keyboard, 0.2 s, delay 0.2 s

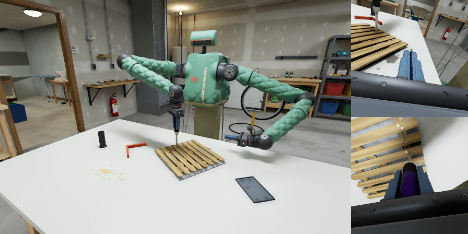R 3 374 973, 1 100 1, -45 0 89, 29. L 320 445 976, -87 7 49, 49 -1 87, 2. Base. Camera 539, 0 31 95, 100 0 0

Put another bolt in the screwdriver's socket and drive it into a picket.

R> x10 L> z2
